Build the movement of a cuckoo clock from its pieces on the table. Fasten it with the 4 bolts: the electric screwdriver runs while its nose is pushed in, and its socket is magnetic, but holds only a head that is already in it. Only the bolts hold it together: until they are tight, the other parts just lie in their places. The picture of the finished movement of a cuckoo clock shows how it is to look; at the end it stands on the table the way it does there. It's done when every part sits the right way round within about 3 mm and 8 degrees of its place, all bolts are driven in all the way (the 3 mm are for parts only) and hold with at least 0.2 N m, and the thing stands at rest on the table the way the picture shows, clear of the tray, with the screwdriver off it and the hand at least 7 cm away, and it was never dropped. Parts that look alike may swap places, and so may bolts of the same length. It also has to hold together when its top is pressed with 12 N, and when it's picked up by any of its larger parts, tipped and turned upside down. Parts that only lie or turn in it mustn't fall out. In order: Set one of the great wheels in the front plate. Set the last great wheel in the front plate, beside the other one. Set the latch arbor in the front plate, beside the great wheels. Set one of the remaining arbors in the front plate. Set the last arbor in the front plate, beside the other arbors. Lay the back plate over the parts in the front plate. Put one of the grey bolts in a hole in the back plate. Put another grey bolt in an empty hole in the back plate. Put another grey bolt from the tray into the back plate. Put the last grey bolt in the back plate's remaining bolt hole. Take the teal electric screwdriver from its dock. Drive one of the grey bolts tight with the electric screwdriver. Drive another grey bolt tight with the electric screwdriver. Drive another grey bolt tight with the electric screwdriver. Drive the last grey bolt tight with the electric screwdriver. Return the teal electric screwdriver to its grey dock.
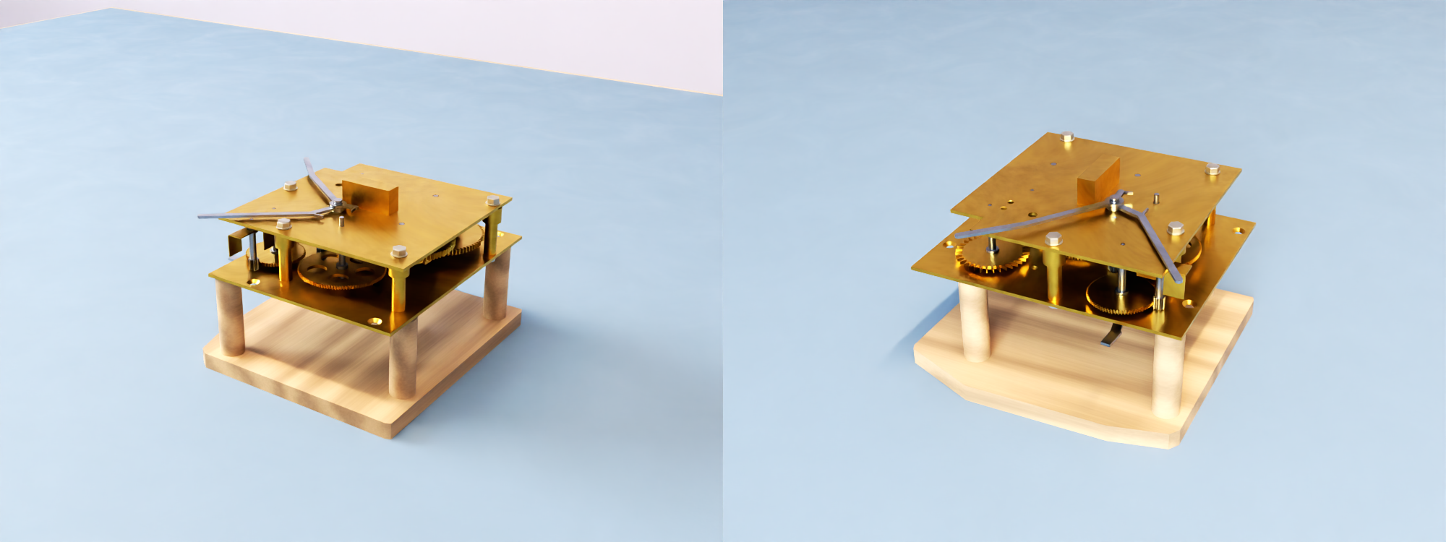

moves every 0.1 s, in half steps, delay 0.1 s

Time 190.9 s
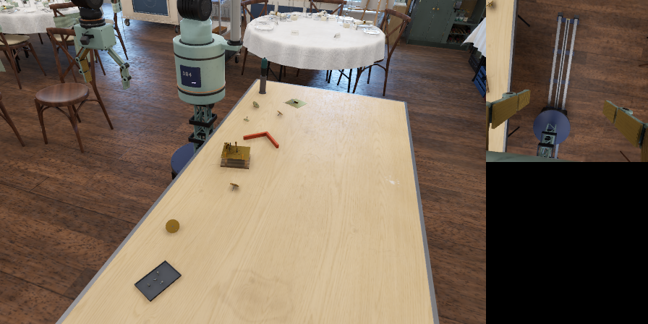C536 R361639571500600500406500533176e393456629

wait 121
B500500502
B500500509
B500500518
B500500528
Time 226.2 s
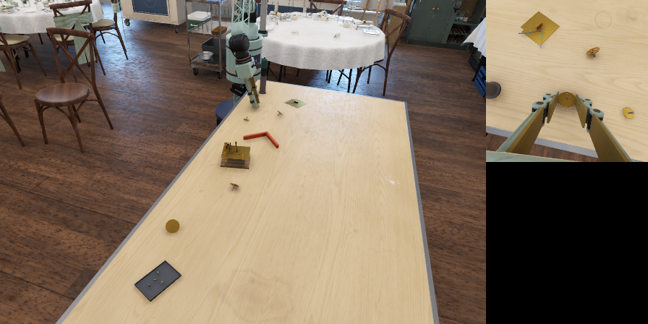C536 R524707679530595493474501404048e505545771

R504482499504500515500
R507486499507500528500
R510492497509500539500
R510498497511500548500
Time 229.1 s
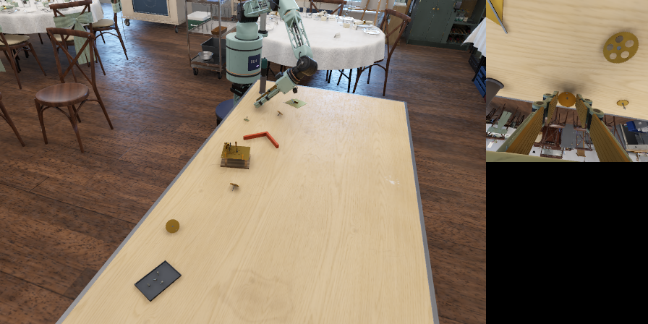C536 R529706677432571518473499404048e558584759

hold
hold
hold
hold
hold
R500502500
hold
R500502500
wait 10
R500502500
hold
hold
hold
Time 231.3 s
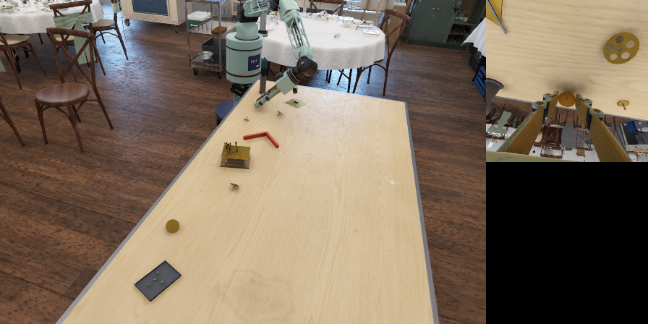C536 R529706677432571518473499404048e559585758

hold
hold
hold
hold
hold
hold
R500504500
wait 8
R504504499499500496500
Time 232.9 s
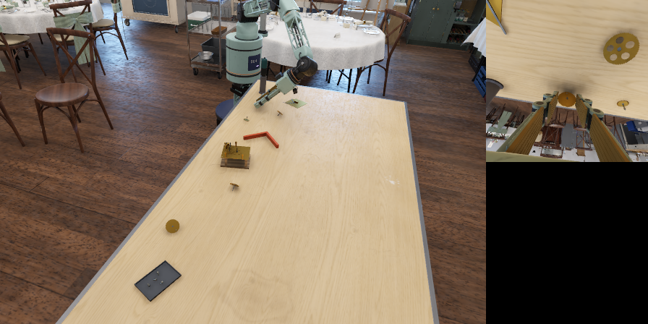C536 R529706677432571518473499404048e559585758

R509506498498500491500
R509506498496500480500
R507506496493500470500
R504506499490500464500
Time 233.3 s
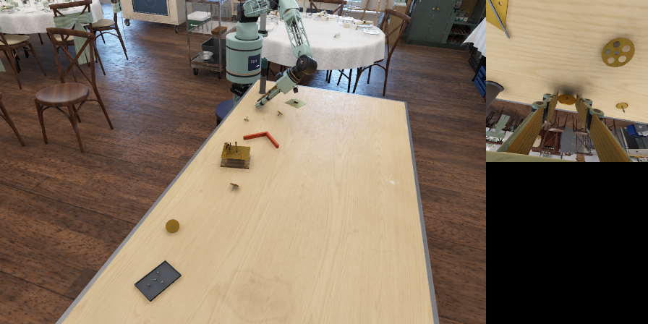C536 R531707676438577516474499404048e555578760

R502504499489500459500
R498502501491500458500
R496502501491502458500
R496502501491502458500
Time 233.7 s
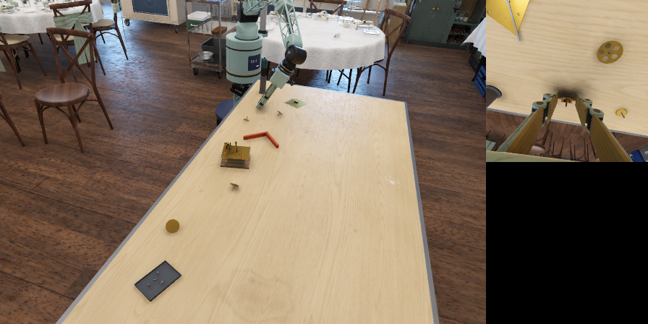C536 R532708676460591510475499403048e544562764

R496504501492502460500
R498506501492500462500
R497504500492500465500
R497504500495500478500
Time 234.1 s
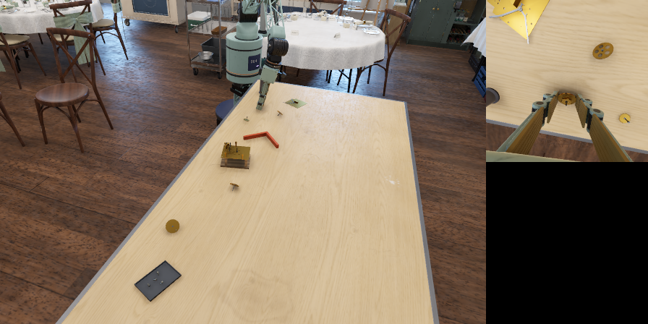C536 R531709677486599503474500403048e530552767

hold
hold
hold
R500500500500500500500
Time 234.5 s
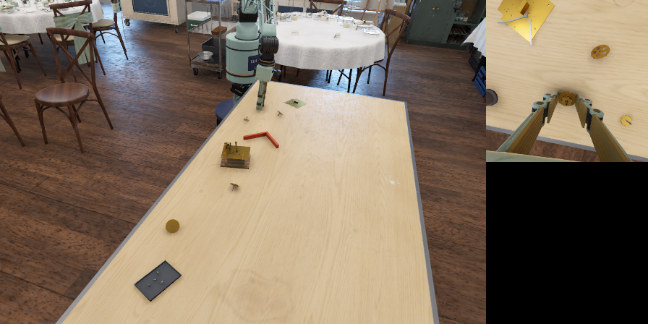C536 R531709677493600502474500403047e528551768

R500502500500500500514
R500502500500500500512
hold
hold
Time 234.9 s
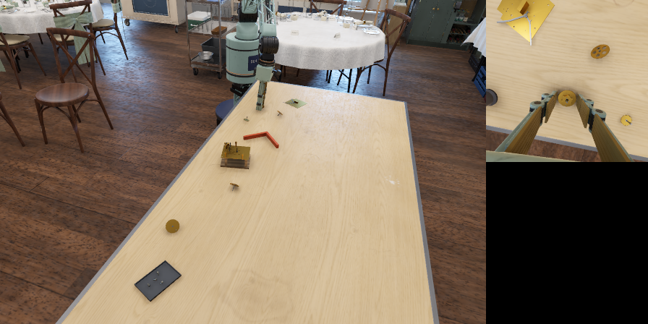C536 R531709677493600502474500403062e528551768

hold
hold
hold
hold
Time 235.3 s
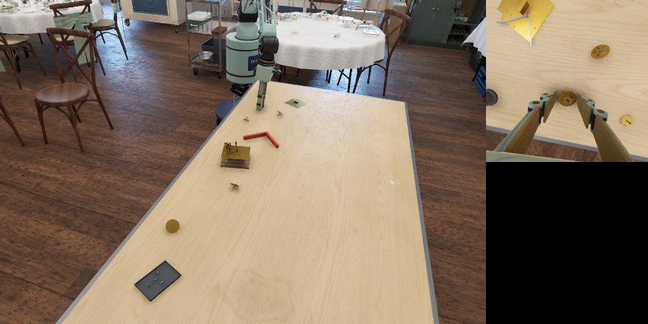C536 R531709677493600502474500403060e528551768

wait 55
R500490500
R500468500500500497500
R500456497501504486500
R500460497501508470500
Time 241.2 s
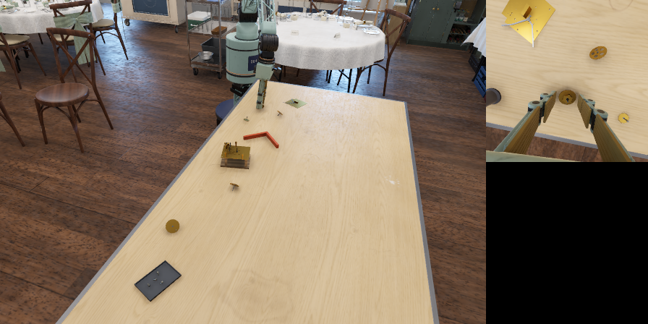C536 R531704677497600502473501404060e526548770

R498470494501508460460
R499468490501508457460
R500476487503506466460
R498490494503504482467
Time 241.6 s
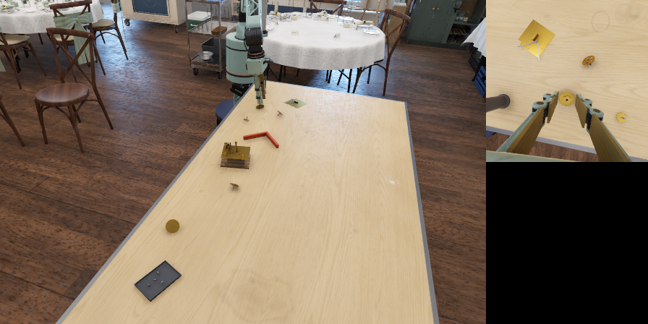C536 R531698675522598502469509405033e514546770

R500500500
hold
R499500498499500498500
R500500500
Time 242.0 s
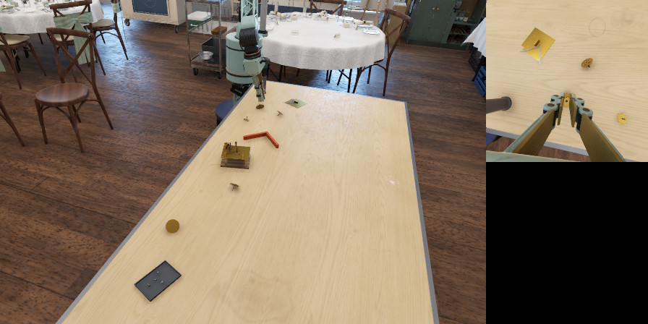C536 R531698675525597502468510406014e512547770

hold
hold
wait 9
R500504500
R497522503
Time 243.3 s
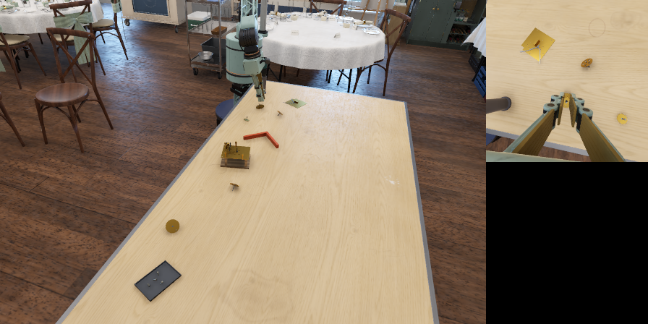C536 R531698675525597502468510406014e512547770

R495544504
R495546504
R497526503
hold
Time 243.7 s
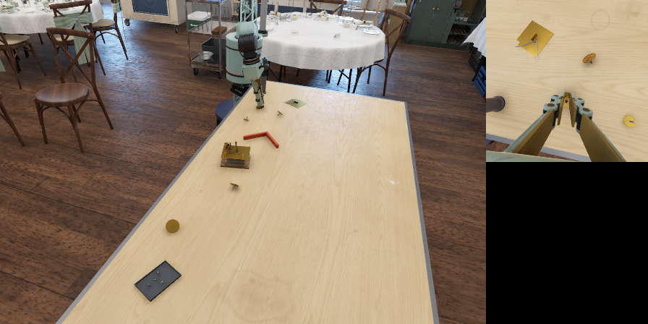C536 R531706676525597502468511406014e511551767

hold
hold
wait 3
R500500500500498500486
hold
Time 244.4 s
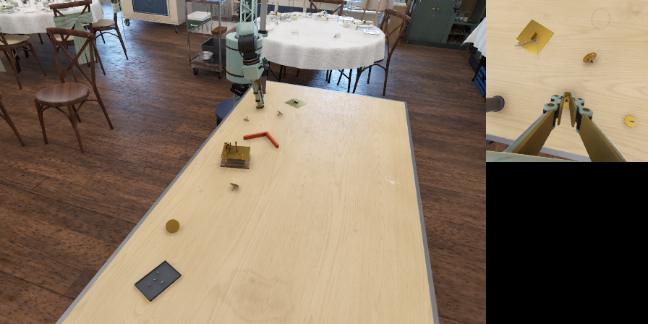C536 R531706676525597502468510406014e511550768

hold
hold
hold
hold
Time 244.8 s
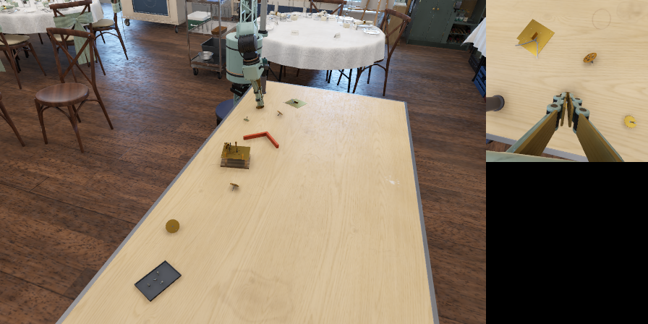C536 R531706676525597502469510405003e511550767

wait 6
R500492500
R498474501
R498458501
R498452501
R500462500
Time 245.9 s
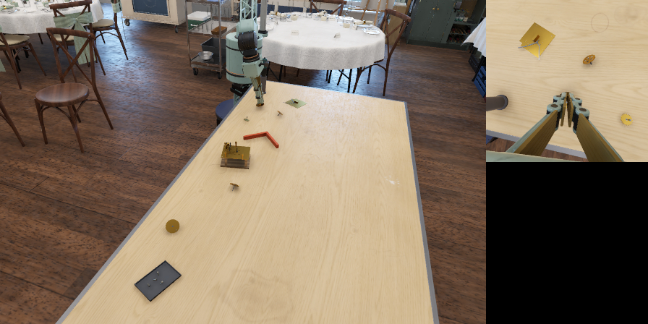C536 R530699676525597502469510405003e511546770

R500480500
R502498499
hold
hold
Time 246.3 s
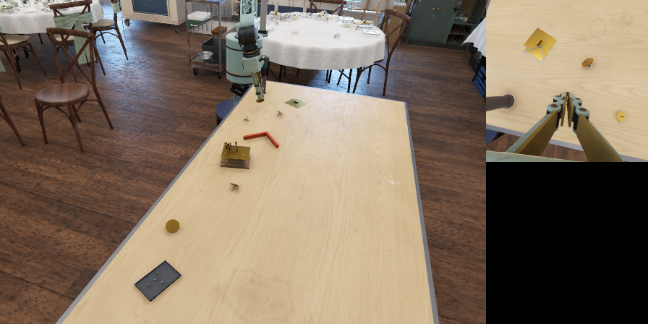C536 R530696676525597502469510405003e511545771

hold
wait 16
R500494500
R500476500
R500456500
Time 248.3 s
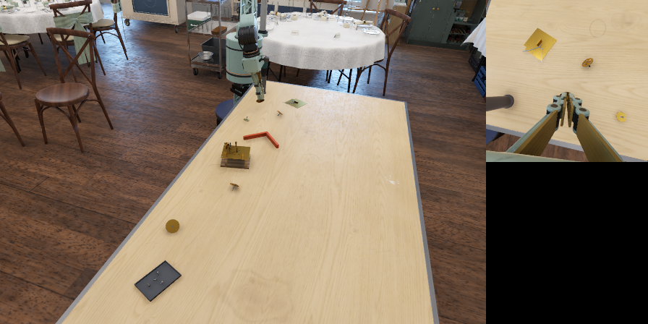C536 R530695676525597502469510405003e511544772

R500436500
R500428500
R499428498503500500500
R500434497
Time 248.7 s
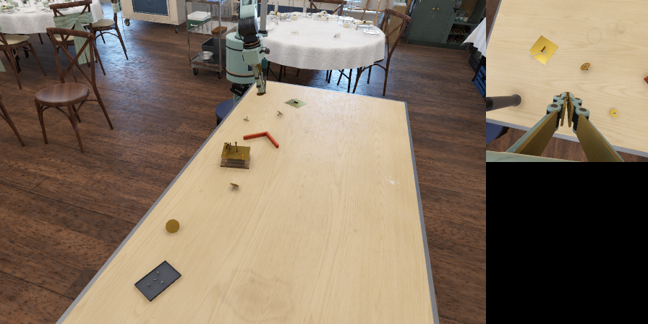C536 R530681676525597501469509405003e512537777

R500448497
R500464500
R500482500
hold
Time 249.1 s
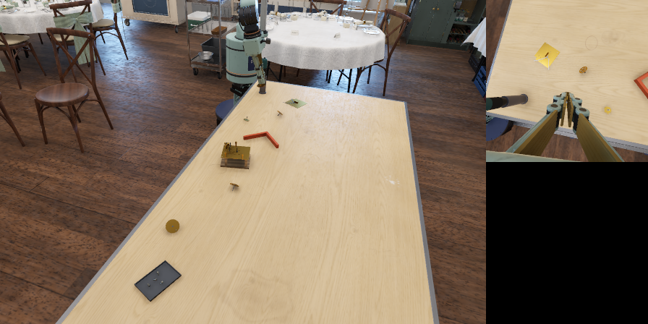C536 R530671676525597503469510406003e512534779

hold
hold
hold
B502498500
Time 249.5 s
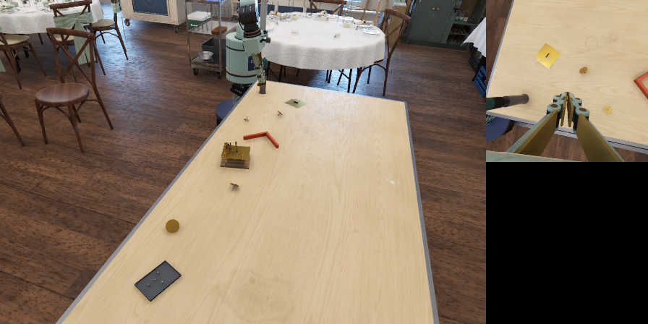C536 R530671676525597503469511406003e512534779

B505493500
B509486500
B513479500
B517472500
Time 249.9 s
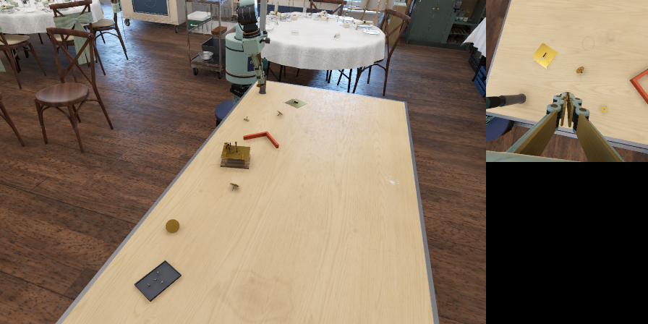C536 R528671670525597502469510406003e510534773

B522466500
B525460500
B528455500
B531451500
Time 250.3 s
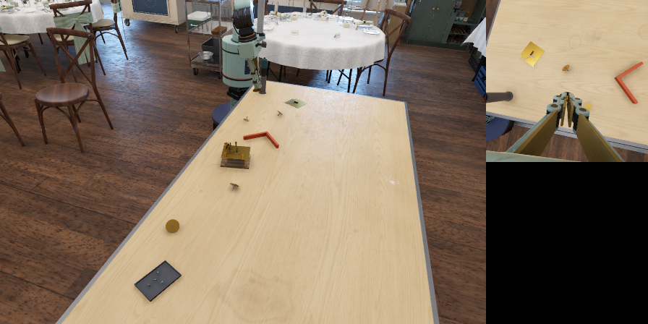C536 R521671651525597502469510406003e503534754

B533447500
B535444500
B537442500
B537441500
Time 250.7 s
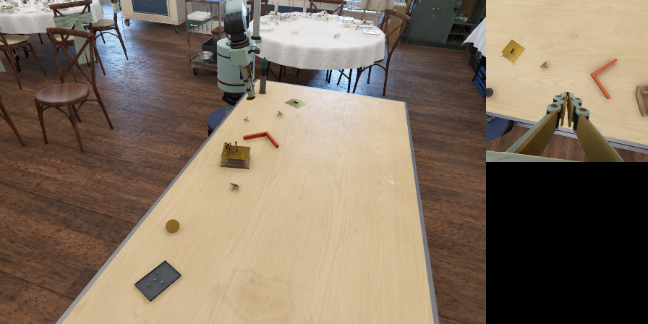C536 R512671624525597503469510406003e493534727

B537441500
B537441500
B536442500
B536444500
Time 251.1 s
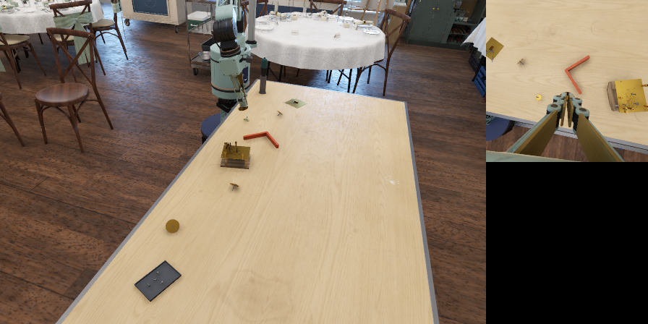C536 R502671595525597503469511406003e483534698

B534447500
B531450501
B528455500
B525460500
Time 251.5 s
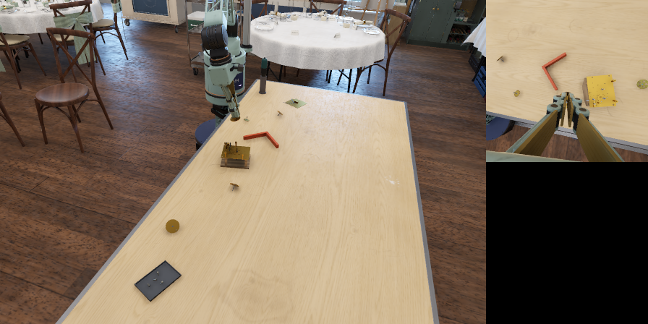C536 R493671570525597503469511406003e475534674

B522466500
B518472500
B513478500
B509485500
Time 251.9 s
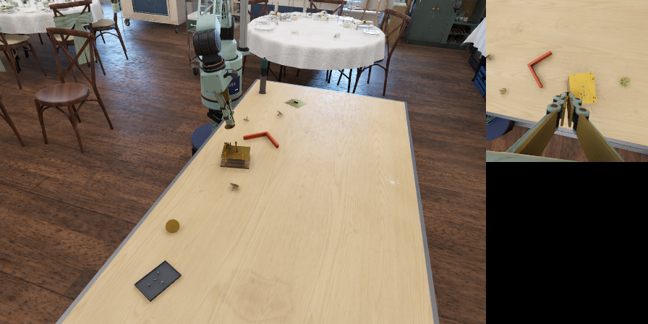C536 R488671556525597503469511406003e470534659

B505493500
hold
hold
hold
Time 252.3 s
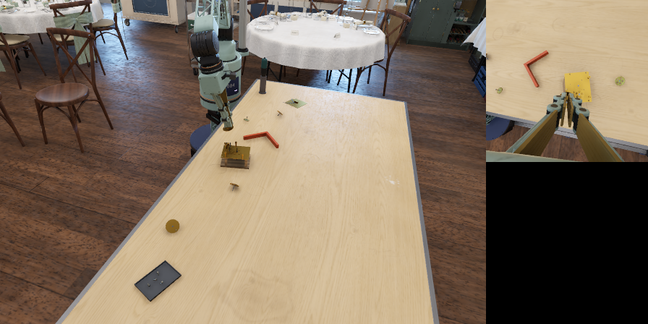C536 R488671554525597503469511406003e469534657

hold
hold
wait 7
R500498500
R503480497498494501500
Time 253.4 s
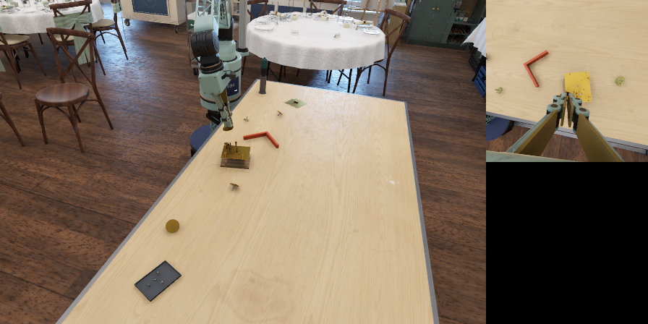C536 R488671554525597503469511406003e469534657

R508458494495486504500
R521438485494472508500
R539434475492460512500
R556458461492452515500
